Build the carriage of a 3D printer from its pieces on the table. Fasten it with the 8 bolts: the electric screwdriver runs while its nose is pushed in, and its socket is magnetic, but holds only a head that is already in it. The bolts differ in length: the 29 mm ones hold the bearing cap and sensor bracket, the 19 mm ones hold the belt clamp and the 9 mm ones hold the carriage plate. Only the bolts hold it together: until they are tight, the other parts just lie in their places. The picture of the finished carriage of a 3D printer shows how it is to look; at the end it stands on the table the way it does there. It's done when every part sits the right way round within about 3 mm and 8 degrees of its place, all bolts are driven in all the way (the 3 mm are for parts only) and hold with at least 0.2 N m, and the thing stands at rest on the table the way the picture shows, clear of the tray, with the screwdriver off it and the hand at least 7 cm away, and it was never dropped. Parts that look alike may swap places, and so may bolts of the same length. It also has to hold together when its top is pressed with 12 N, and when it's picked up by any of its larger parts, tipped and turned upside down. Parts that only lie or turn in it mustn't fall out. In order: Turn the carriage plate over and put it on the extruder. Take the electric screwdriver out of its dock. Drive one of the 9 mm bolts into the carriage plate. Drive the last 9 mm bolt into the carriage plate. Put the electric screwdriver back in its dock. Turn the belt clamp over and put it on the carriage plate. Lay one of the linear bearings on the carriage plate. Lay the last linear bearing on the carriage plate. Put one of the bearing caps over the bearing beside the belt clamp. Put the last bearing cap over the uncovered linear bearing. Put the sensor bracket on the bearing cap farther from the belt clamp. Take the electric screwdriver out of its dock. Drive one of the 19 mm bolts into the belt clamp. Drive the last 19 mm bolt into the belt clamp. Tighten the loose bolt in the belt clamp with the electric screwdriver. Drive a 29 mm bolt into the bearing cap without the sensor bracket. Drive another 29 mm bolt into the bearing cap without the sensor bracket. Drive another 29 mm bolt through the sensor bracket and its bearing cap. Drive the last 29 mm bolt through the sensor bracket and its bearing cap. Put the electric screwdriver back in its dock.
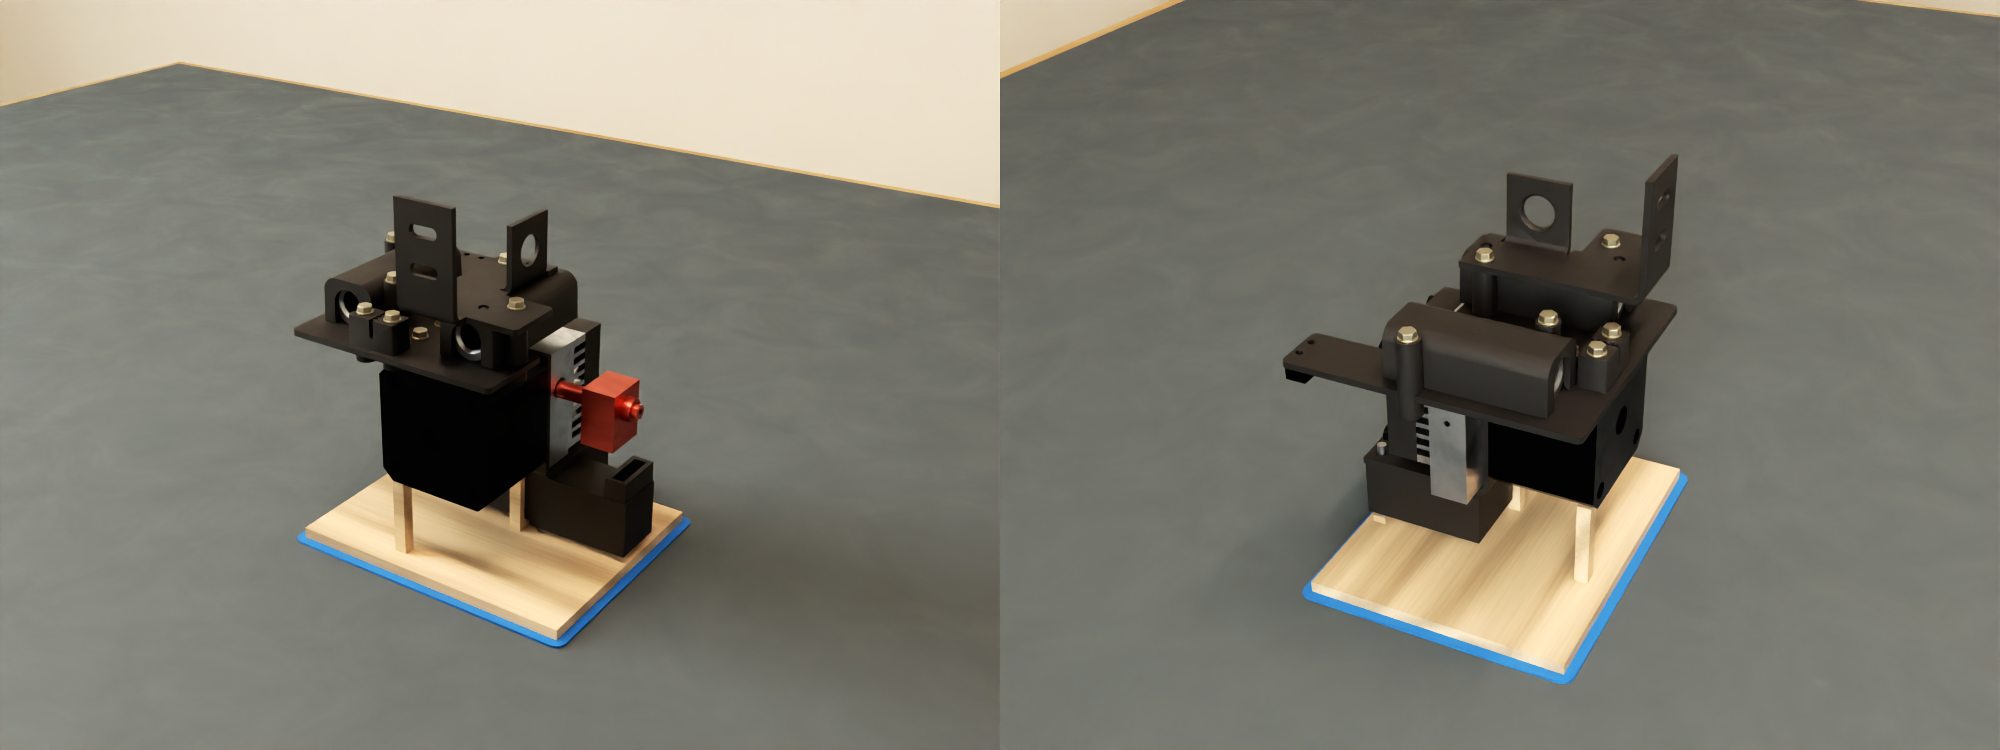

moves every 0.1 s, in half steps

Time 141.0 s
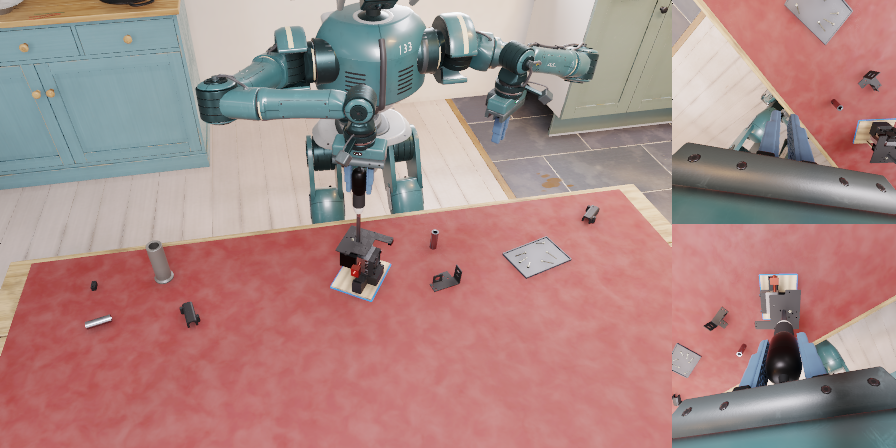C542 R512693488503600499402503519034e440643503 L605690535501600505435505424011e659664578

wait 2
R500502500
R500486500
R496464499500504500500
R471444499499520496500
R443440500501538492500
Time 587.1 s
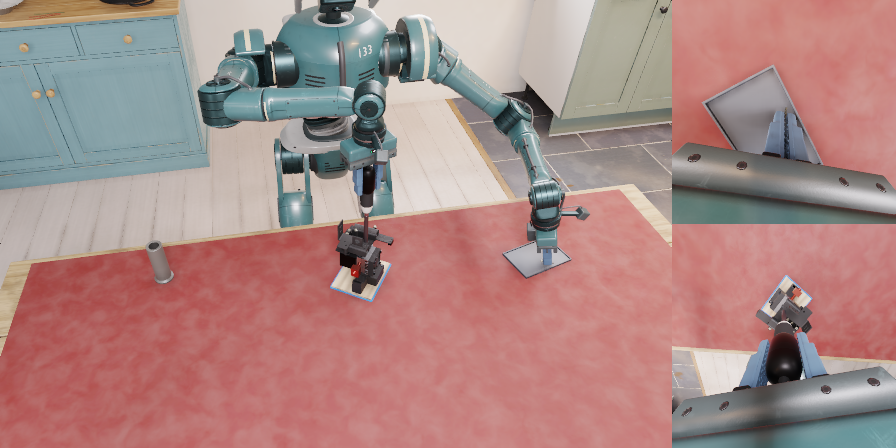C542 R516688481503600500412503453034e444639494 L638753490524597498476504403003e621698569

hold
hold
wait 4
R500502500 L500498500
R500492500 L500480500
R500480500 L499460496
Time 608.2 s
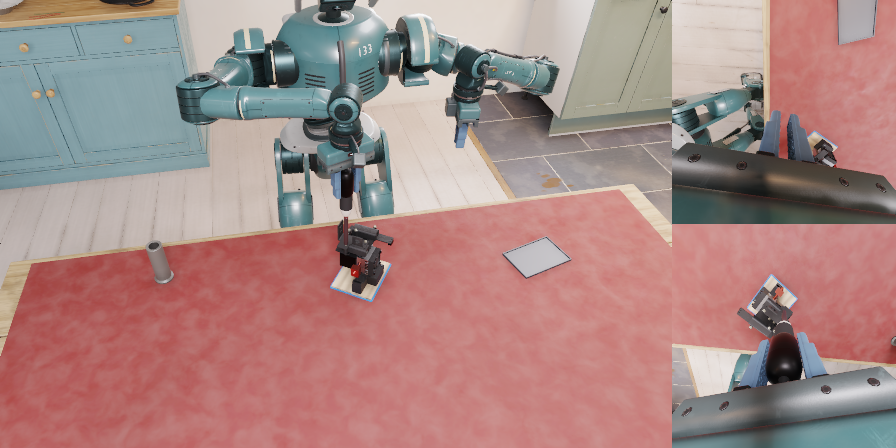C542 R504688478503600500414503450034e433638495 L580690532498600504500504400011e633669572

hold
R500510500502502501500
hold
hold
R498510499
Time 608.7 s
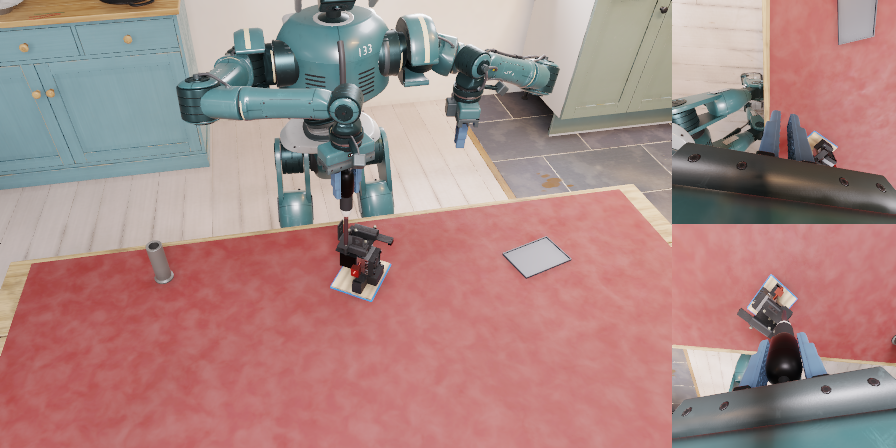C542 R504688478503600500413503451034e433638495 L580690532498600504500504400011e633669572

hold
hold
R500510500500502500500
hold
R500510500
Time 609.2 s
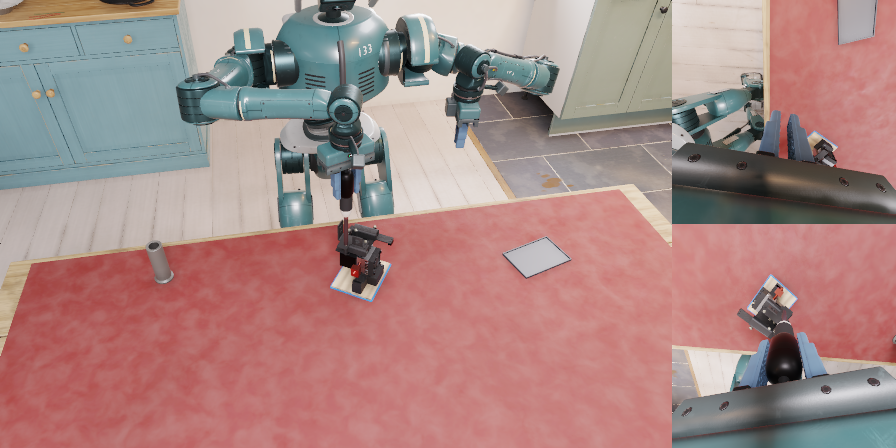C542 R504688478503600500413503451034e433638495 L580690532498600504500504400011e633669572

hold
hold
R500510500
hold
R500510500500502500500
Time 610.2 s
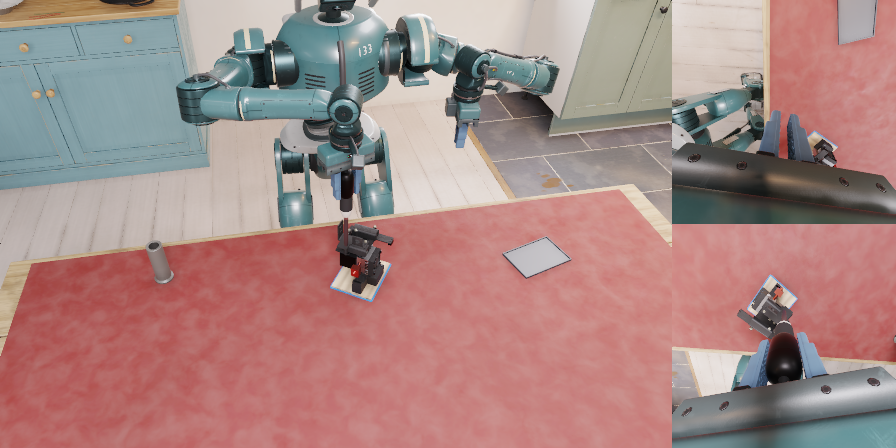C542 R504688478503600500412503452034e433638495 L580690532498600504500504400011e633669572

hold
R500510500502502501500
R500510500
hold
R498510499
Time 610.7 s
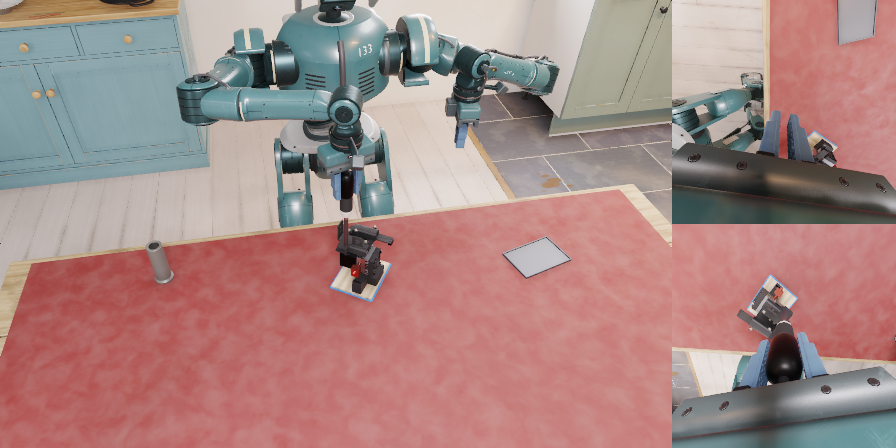C542 R504689478503600500412503453034e433639495 L580690532498600504500504400011e633669572

R500510500500502500500
R500498500500500500500
hold
hold
hold
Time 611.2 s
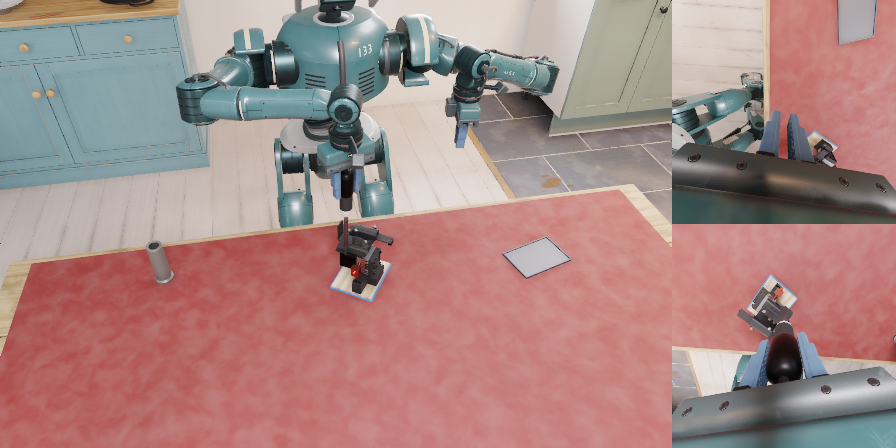C542 R504688478503600500412503452034e433638495 L580690532498600504500504400011e633669572

hold
hold
hold
hold
hold
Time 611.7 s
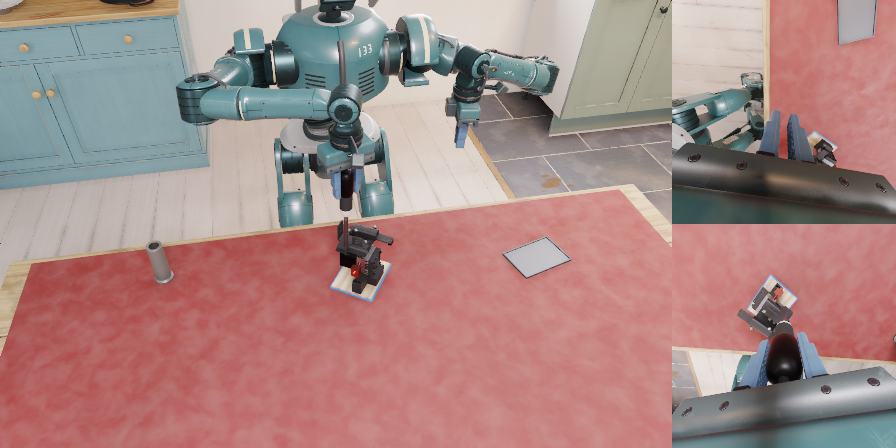C542 R504688478503600500412503452034e433638495 L580690532498600504500504400011e633669572

hold
hold
hold
hold
hold
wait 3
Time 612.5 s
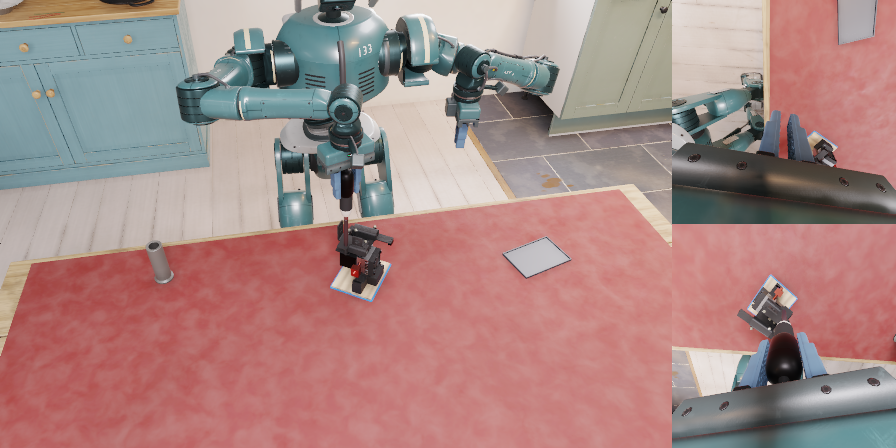C542 R504688478503600500412503452034e433638495 L580690532498600504500504400011e633669572

hold
hold
hold
hold
hold
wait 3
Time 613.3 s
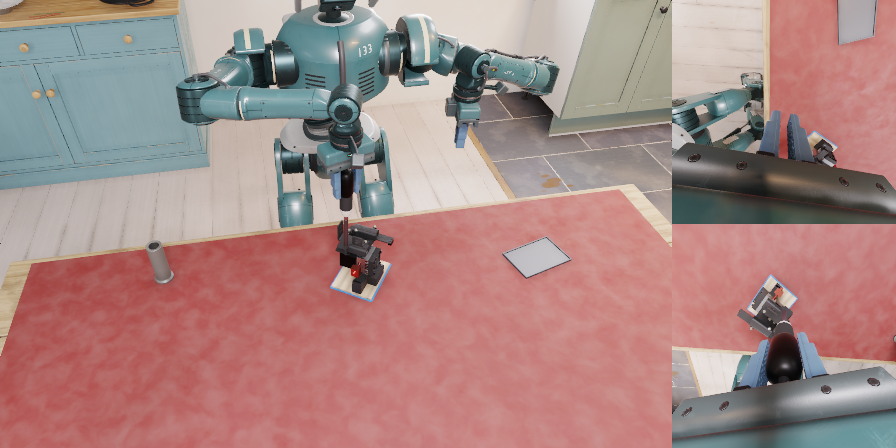C542 R504688478503600500412503452034e433638495 L580690532498600504500504400011e633669572

hold
hold
hold
R500492500
R500472500
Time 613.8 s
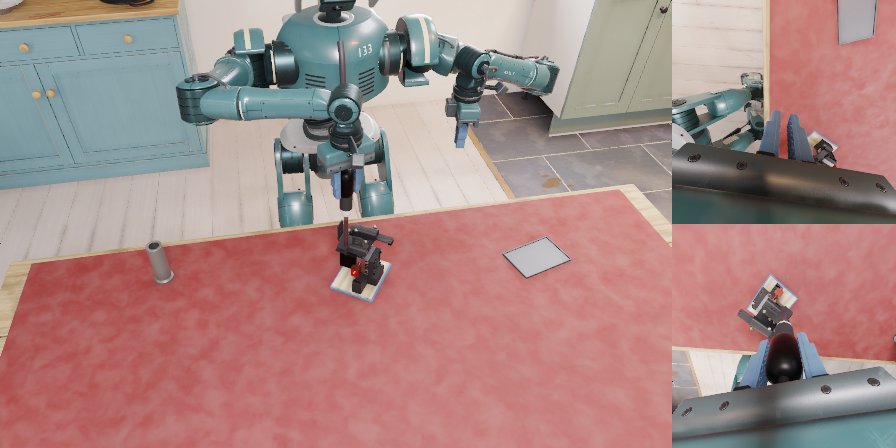C542 R504687478503600500412503452034e433638495 L580690532498600505500505400011e633669572

R500448500
R499438502
R494436500500504500500
R483436501500508500500
R457444502500518500500
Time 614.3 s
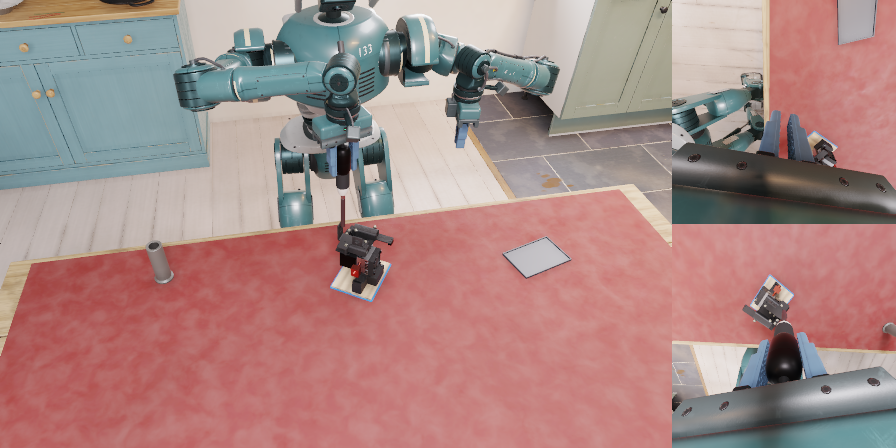C542 R502671478503600500410503456034e433632497 L580690532498600504500504400011e633669572

R427454504500530500500
R406466504500540500500e419486527
R399478506500542500500
R399486506500542500500
R397490505502544501500
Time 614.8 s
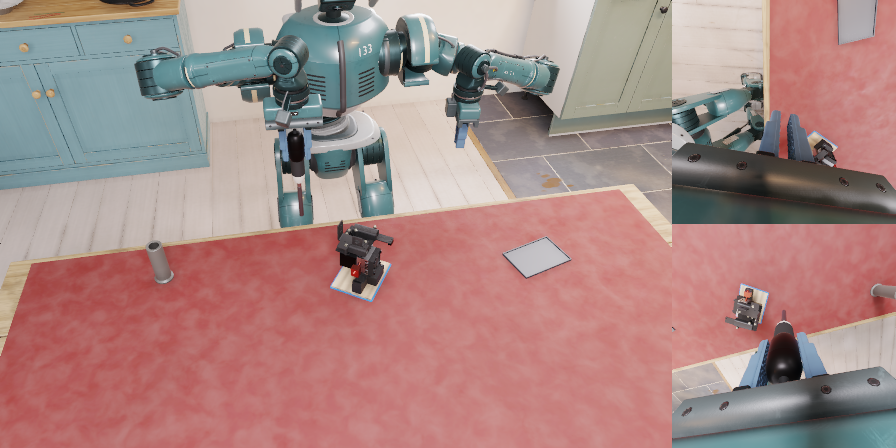C542 R476664480503600499400503492034e413630504 L580690532498600504500504400011e633669572

R395492504502544501500e419496553
R397494505499544502500e422492560
R398496507499544502500
R397500505500544500500
R398502503500542500500
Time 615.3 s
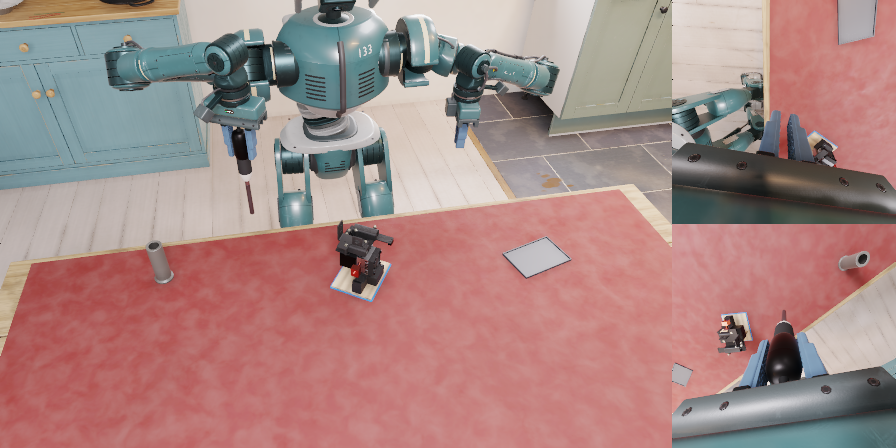C542 R448664482503600498405503532034e392632518 L580690532498600504500504400011e633669572

R398504503500544500500e443524555
R399506504502544501500
R399508504502544501500
R398510503499542502500
R398512503499542502500
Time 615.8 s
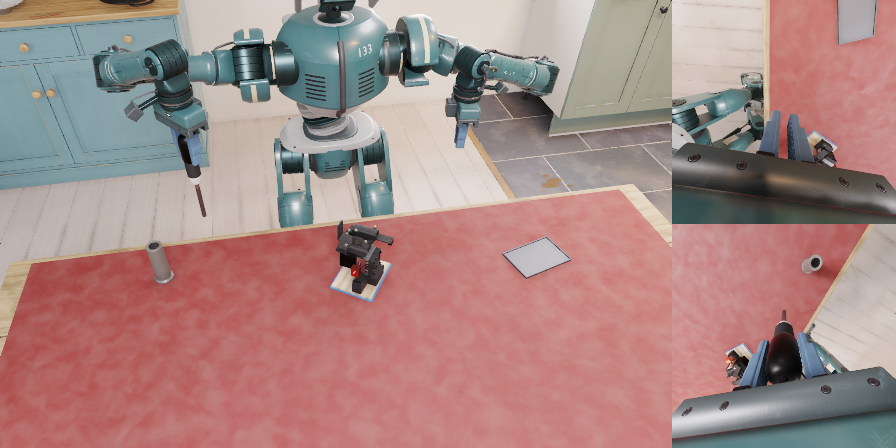C542 R421666483501600497426503567034e379641533 L580690532498600504500504400011e633669572

R397516505500542500500
R399520504500542500500
R401526504499542502500
R405532506499540502500
R422540505500534500500
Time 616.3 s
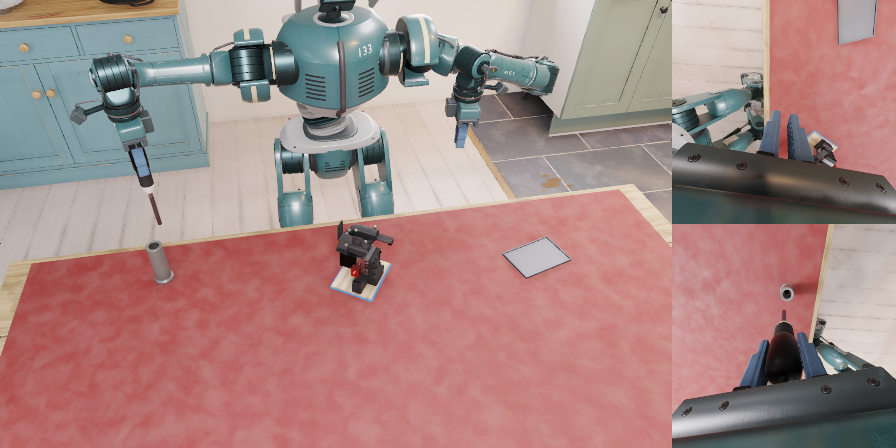C542 R395674485500600497457503590034e371650545 L580690532498600504500504400011e633669572

R446548503500524500500
R470548500500514500500
R489542501
R497528501
hold
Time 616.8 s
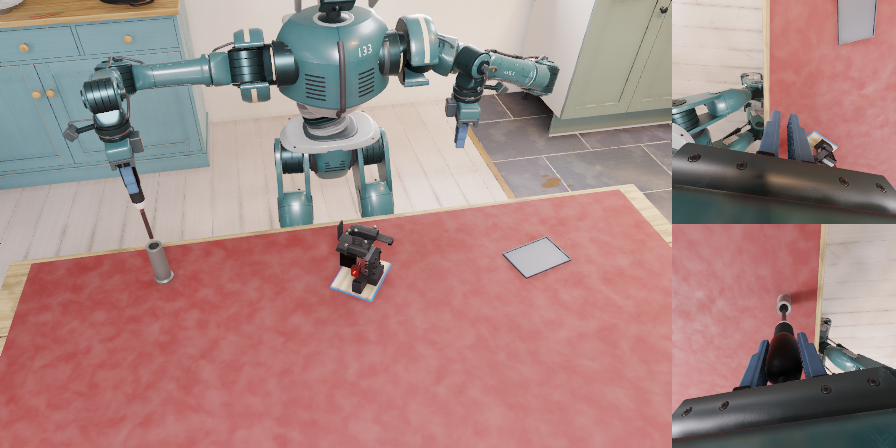C542 R390684485500600497465503594034e369655551 L580690532498600504500504400011e633669572

R502500501
hold
hold
R500498500
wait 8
R500508500
R500522500
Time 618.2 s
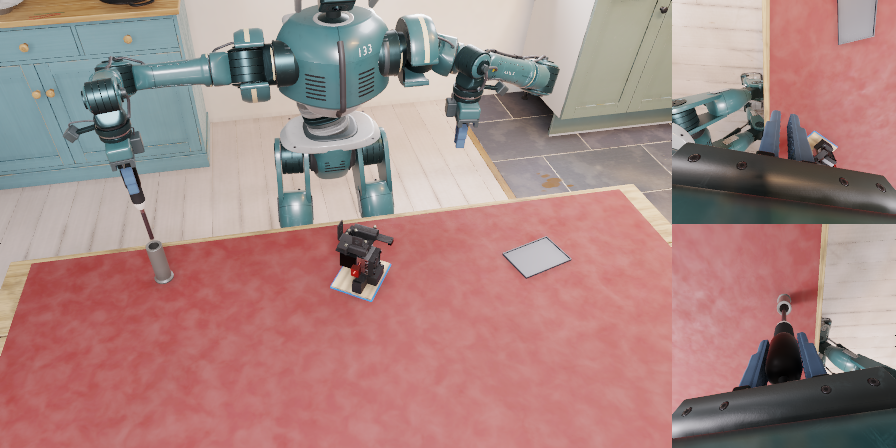C542 R390685485500600497465503594034e369655552 L580690532498600504500504400011e633669572

R500536500
R501542498
R500546500
R498548499
R497550501
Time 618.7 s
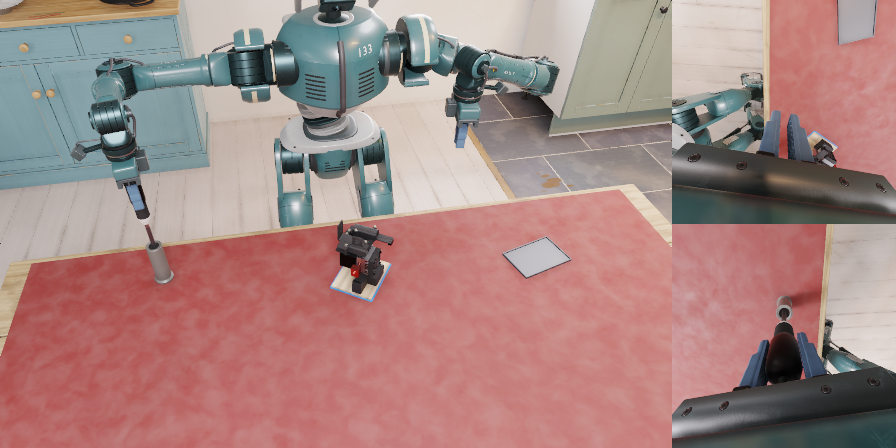C542 R390697485500600497465503594034e369657554 L580690532498600504500504400011e633669572

R500550500
R502548501
R502548501
R502544501
R500540500
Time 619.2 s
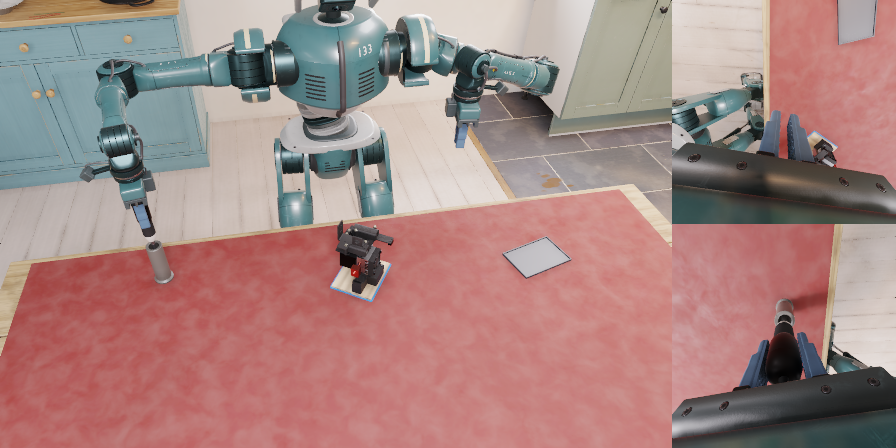C542 R390711485500600497465503594034e368658556 L580690532498600504500504400011e633669572

R500524500
R500508500
hold
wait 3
R500500500
R500504500
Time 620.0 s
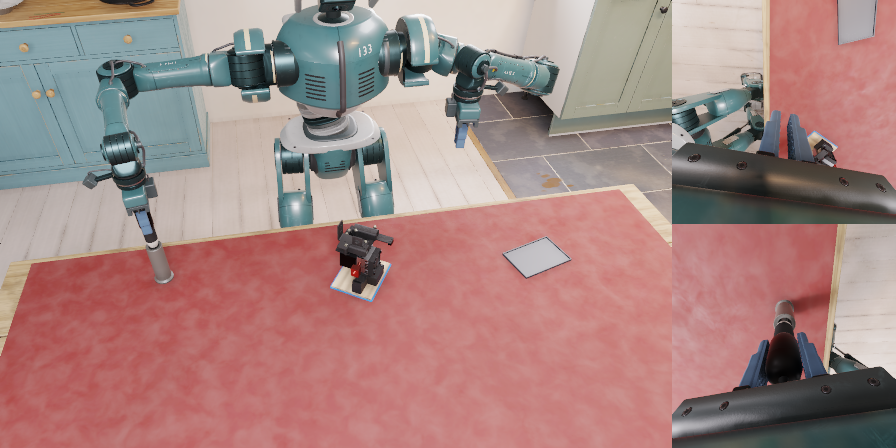C542 R390714485500600497465503594034e368658556 L580690532498600504500504400011e633669572

R499508502
R500508500
R500506500
R500506500
R500506500
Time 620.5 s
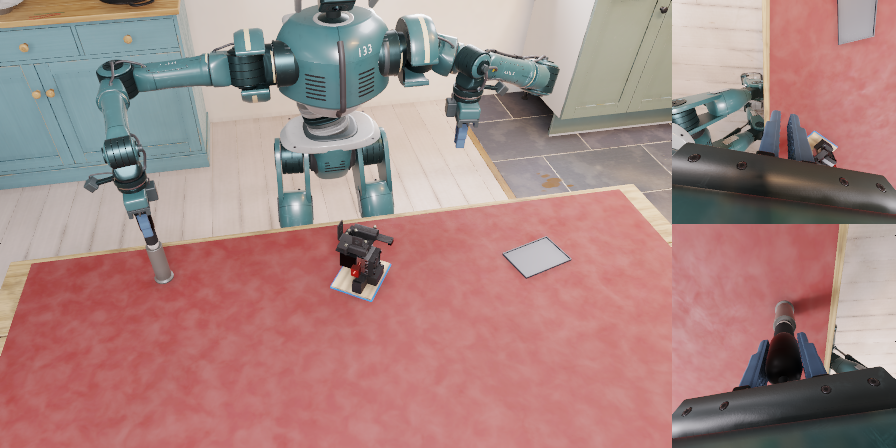C542 R390717485500600497465503594034e368658556 L580690532498600504500504400011e633669572

R500506500
R500498500
hold
hold
hold
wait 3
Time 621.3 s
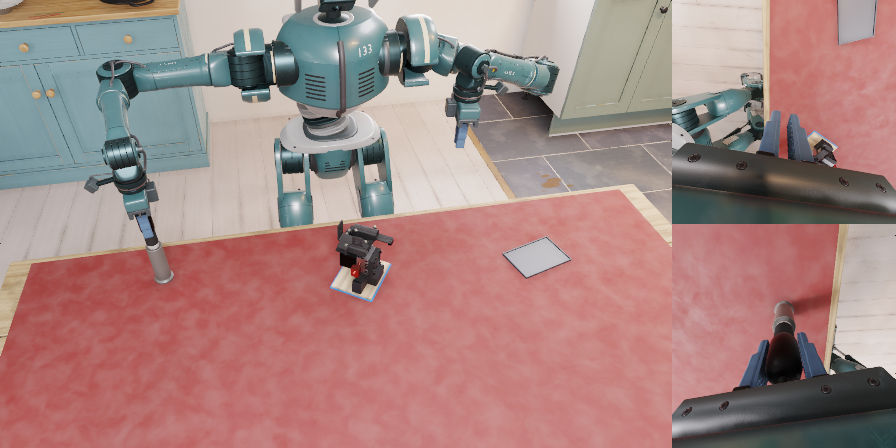C542 R390717485500600497465503594034e368658556 L580690532498600504500504400011e633669572

R500500500500500500520
hold
hold
hold
R500498500
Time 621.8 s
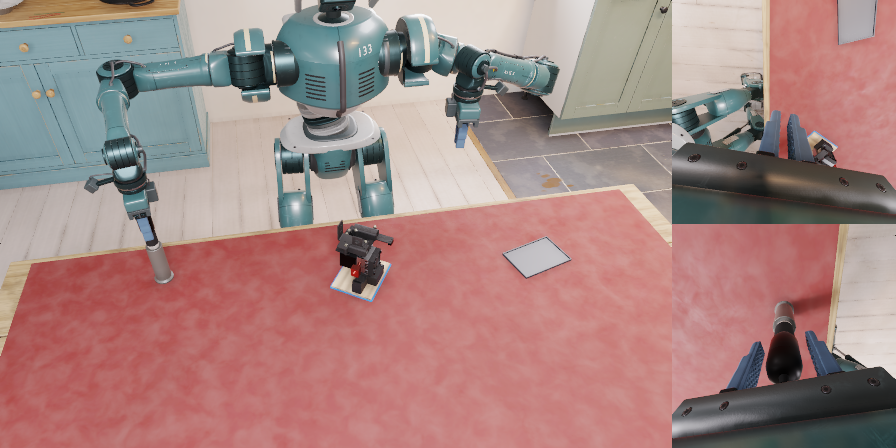C542 R390717485500600497465503594054e368658556 L580690532498600504500504400011e633669572

R500478500
R500452500
R500434500
R502424501
R502430501
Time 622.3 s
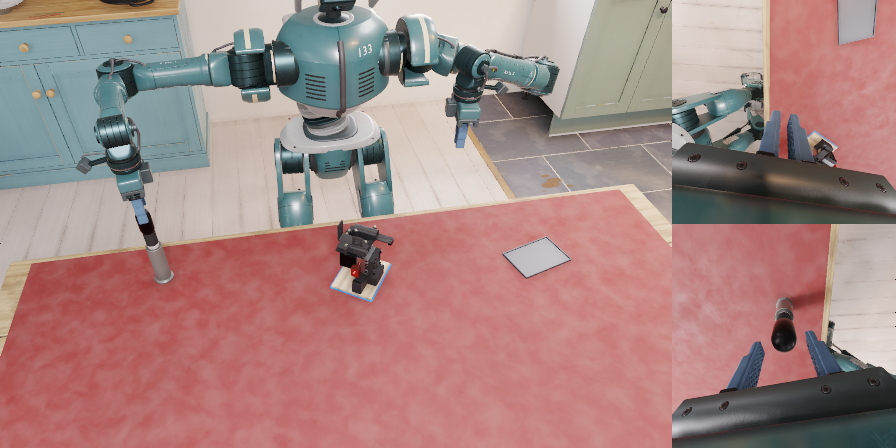C542 R390702485500600497465503594054e369657555 L580690532498600504500504400011e633669572

R501442498
R499466497
R500488500
hold
hold
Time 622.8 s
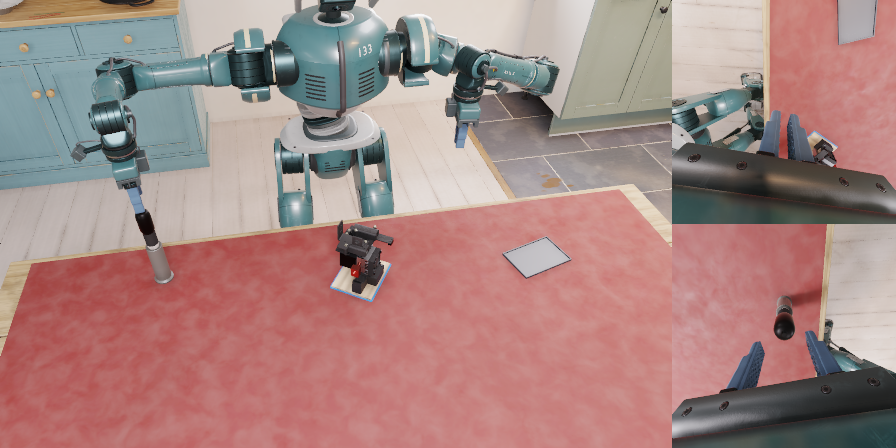C542 R390696485500600497465503594054e369657554 L580690532498600504500504400011e633669572

hold
hold
hold
hold
hold
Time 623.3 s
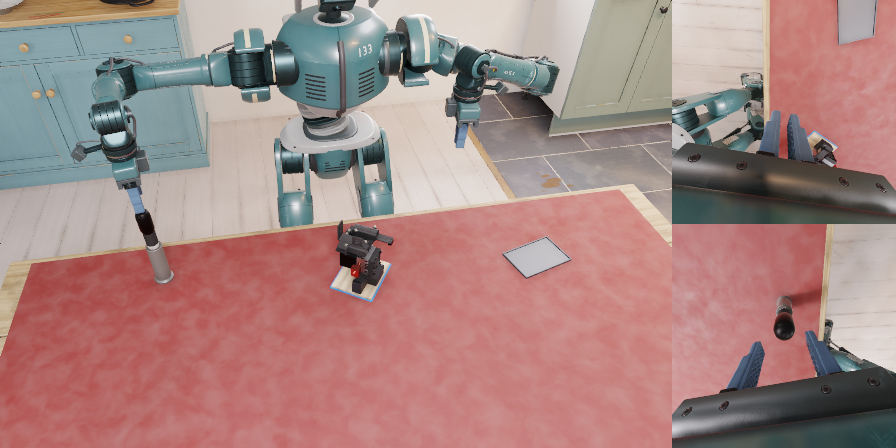C542 R390696485500600497465503594054e369657554 L580690532498600504500504400011e633669572

done
